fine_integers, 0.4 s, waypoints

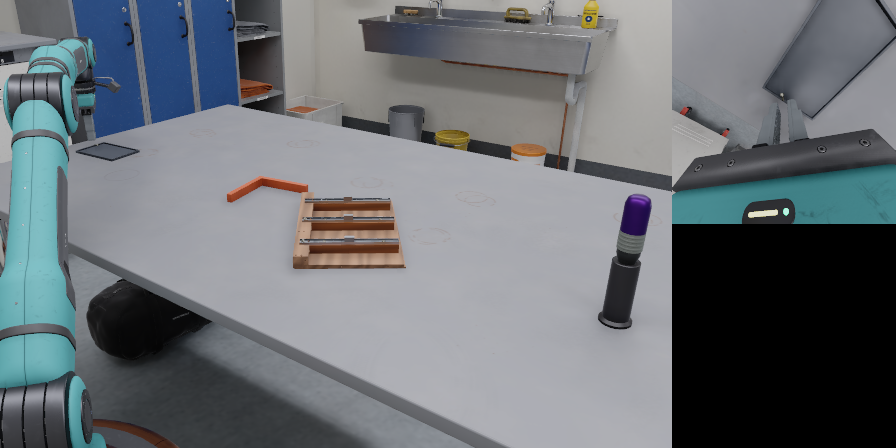R 395 964 36, 1 0 -100, -28 -96 0, 12. Base. Camera 40 -858 526, 49 77 -41, 84 -54 -1
39479,96394,3631,-31108,4362,-81,1199,0,0,0

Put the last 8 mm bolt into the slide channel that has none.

40497,96204,2280,-31051,4549,-103,1199,0,4,1
